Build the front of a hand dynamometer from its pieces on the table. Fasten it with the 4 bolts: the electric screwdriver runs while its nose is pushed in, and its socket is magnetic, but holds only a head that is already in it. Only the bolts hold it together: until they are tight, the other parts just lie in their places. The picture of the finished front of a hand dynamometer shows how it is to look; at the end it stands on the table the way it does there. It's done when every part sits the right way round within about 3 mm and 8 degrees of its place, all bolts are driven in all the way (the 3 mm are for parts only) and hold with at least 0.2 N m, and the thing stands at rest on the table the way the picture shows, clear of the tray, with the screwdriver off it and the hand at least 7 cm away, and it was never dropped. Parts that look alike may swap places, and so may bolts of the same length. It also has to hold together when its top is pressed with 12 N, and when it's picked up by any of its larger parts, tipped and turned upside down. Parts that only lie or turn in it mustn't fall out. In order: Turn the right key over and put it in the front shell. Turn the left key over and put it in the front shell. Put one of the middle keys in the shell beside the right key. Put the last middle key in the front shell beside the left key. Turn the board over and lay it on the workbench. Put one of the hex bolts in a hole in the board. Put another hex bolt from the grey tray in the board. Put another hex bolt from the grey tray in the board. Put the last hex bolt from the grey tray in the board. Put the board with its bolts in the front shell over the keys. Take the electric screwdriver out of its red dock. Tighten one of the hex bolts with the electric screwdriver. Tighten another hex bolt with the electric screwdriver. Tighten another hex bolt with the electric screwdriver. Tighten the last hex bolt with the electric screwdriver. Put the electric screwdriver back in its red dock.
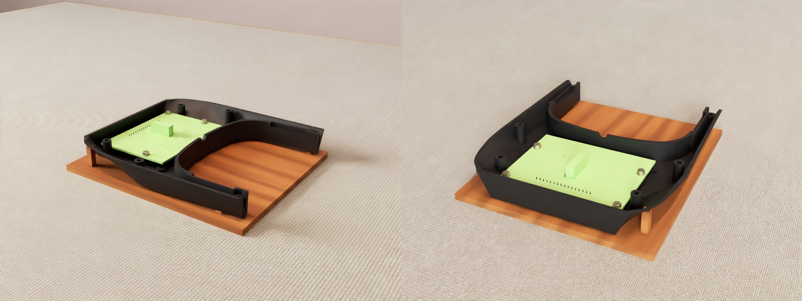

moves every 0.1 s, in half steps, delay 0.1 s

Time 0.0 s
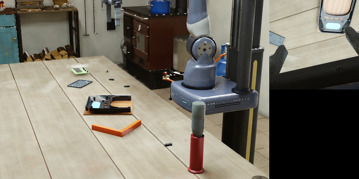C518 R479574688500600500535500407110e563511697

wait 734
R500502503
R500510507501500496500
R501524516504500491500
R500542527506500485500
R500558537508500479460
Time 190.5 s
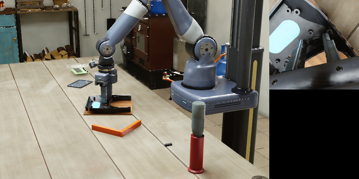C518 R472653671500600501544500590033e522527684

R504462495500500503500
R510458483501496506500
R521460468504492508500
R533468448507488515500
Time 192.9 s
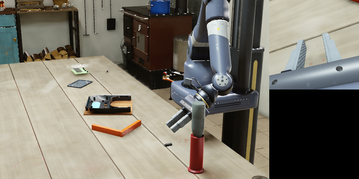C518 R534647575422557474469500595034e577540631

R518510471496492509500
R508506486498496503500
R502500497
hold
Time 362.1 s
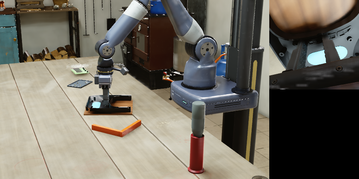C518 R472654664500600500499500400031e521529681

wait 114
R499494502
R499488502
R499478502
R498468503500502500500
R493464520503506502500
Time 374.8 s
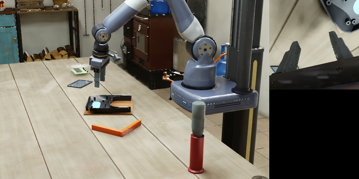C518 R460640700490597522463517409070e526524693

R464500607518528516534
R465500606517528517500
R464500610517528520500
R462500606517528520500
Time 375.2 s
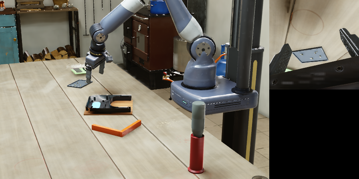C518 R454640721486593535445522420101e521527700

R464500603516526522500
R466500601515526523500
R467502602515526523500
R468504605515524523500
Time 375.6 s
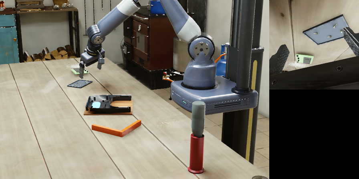C518 R445641746480584550424519438104e516531708

R468506605515522523500
R469510604514522525500
R470516599513522527500
R471518590513520527500
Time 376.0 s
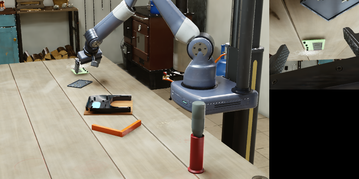C518 R439642766476576561413512451104e510539717

R475518578511516523500
R480514562509512519500
R485510544507508515500
R491504523504504508500
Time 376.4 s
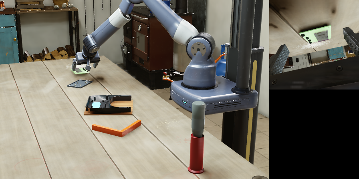C518 R434646783472567569407500463104e505546723

R497502508
hold
hold
hold
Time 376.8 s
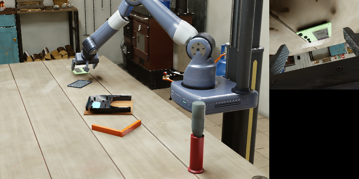C518 R433647784472566570407499463104e505547723

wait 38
R500500500500500500483
R498504503
R497508508
R496514512
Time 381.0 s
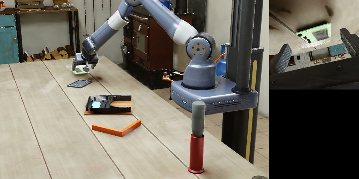C518 R433648785472566570407500463087e504548724

R495518514
R492520514502500501500
R492522514
R495518511
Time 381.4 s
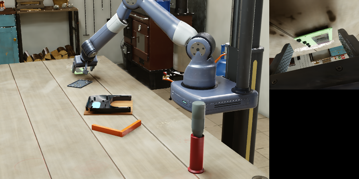C518 R431652788472565570407500463087e502553726

R497512508
R499506504
hold
R500500500
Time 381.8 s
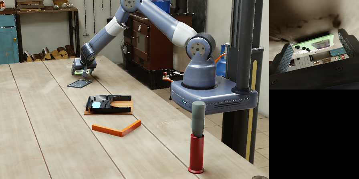C518 R430655789472565570407499463087e501554727

hold
hold
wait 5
R503498500500500500494
hold
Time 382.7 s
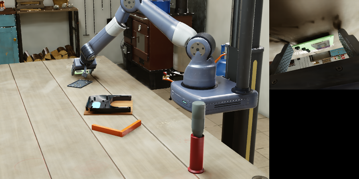C518 R430655789472565570407500463081e501555727

R502498501500500500494
hold
R501498498500500500494
hold
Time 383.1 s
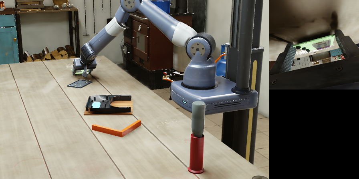C518 R430655789472565570407500463075e501555727

R501498498500500500494
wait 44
R502494501
R503488500
R501478496497500500500
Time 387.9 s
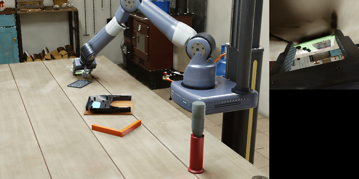C518 R430654789472566570407500463074e501554727

R497466488494500501500
R494452471486500502500
R496446455476502502500
R492442437469504502500
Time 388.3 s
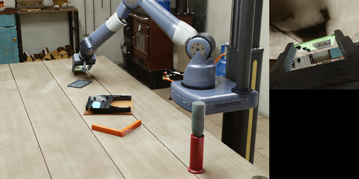C518 R429644783472572563407495464074e505546724

R487448423462504502500
R483448411454506501500
R482450405450506501500
R480456396448506499500
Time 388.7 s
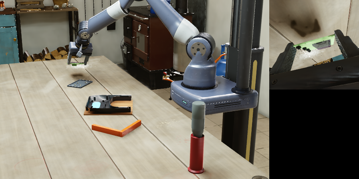C518 R426635768473586543406484471074e511539720

R480466391447506498500
R481474387442508497500
R481478390442508497500
R481482390444508496500
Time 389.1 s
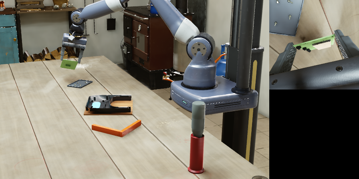C518 R421628744475597506404476484074e510538718

R484484389443508493500
R485486388441508492500
R484486387441508492500
R484494389444508489500
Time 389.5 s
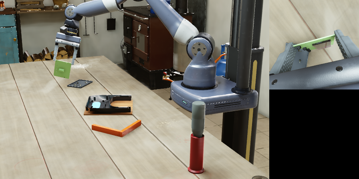C518 R417624717479590463402478502074e506543717

R484506389444508489500
R485518395447506488500
R486526401448506487500
R488530412452504487500
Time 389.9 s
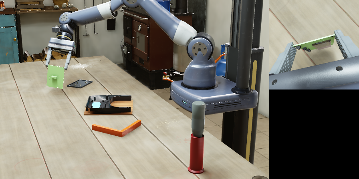C518 R413626697483574435401488512074e498553716

R489530420457504488500
R493524438469504492500
R496516458479502495500
R499506477488500496500
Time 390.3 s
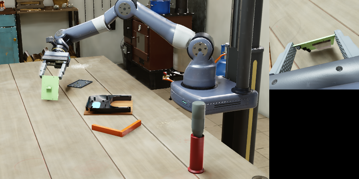C518 R411632681486554417401499517074e493562715

hold
hold
R503498500
hold
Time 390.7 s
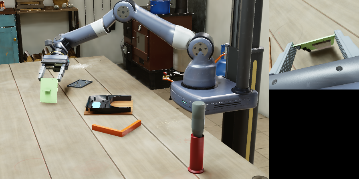C518 R410632679487552415401501516074e492563715

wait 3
R502498501
R502498501500500500509
R502500501
hold
R503504502
R503508502
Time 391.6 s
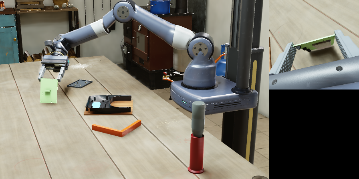C518 R410633680487552415401501516075e492564715

R504510505
R505508511
R504508518
R505508521
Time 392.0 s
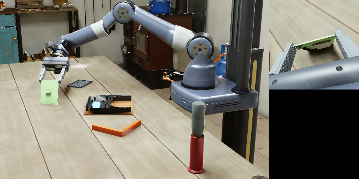C518 R411635683487551415401501516075e492565716

R505510524
R507510525
R507512528
R506514526
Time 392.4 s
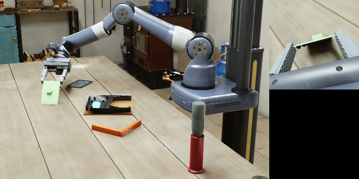C518 R412638687487551415401501516075e492567719

R506516526
R506518526
R505520524
R506522522
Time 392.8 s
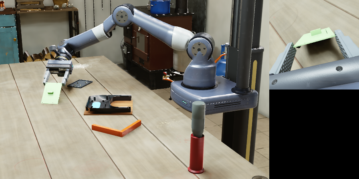C518 R413643693487551415401501516075e491570722

R506522519
R506522519
R504522518
R504524518
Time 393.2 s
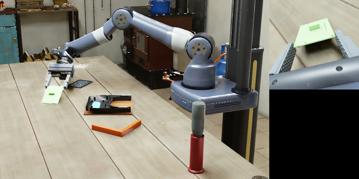C518 R413647697487551415401501516075e491574725

R505524514502500501500
R505522511504500501500
R504518508513500499500
R502516507518500499500
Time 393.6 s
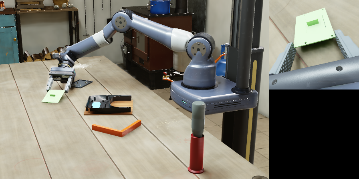C518 R414653700487557419401501516075e490576726

R502512504517500497500
R500508503511500498500
R502502501500500500500
R503500500493500502500
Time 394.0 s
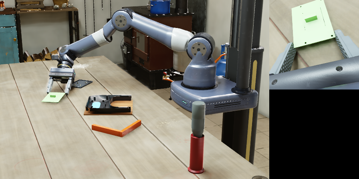C518 R414655700487560421401501516075e490575725

R503500500494500501500
R503500500500500500500
R503500500512500497500
R503498500525500496500
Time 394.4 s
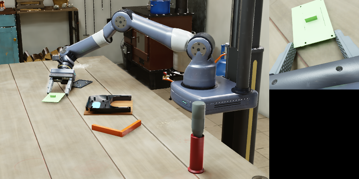C518 R414655700488564424401501517075e490575724

R503500500534500495500
R503500502536500494500
R502500501536500494500
R502498501536500494500
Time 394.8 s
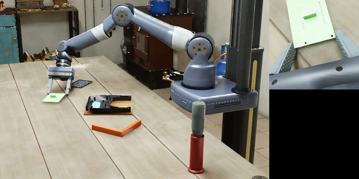C518 R414656701491582444401501517075e491567718

R502500501536500494500
R502500501535500496500
R502500501534500495500
R502500501534500495500
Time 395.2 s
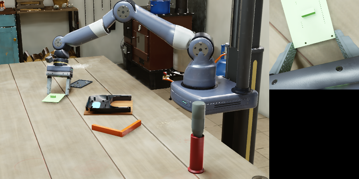C518 R414656701494593464401501517075e492563711

R500500503532500496500
R500500500528500496500
R501500498520500497500
R501500498513500499500
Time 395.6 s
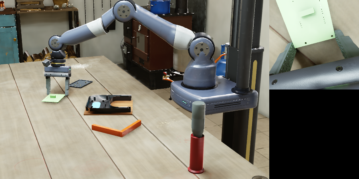C518 R414656701498599485401500517075e492562705

R503500500506500499500
hold
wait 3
R502500501500500500515
hold
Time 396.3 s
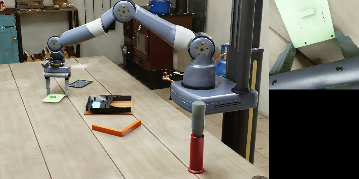C518 R414656701498599486401500517075e491562704

hold
hold
hold
hold
hold
